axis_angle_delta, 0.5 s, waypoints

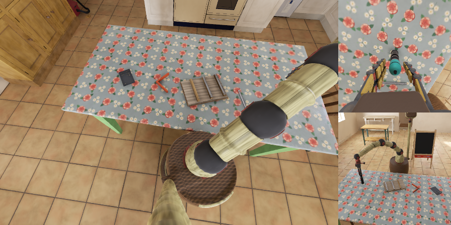R 270 -724 966, 0 -1 -100, -100 9 0, 56. Base. Camera 30 164 1624, 39 -12 -91, -31 -95 0

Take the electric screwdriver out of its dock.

position: 0.0 0.1 -6.1; rotation: -0.92 -0.39 -0.02 0.4; gripper: 4.6
base: 0.0 0.0 0.0
